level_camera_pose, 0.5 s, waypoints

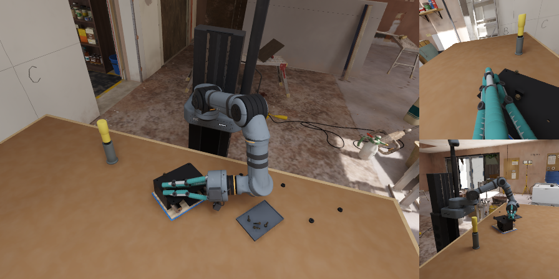R -95 592 465, -98 18 3, -7 -51 86, 14. Base. Camera 704, 5 63 78, 100 -8 0
R476648366402518503493449586014 B500500500

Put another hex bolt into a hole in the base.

R476649366402518503493449586010
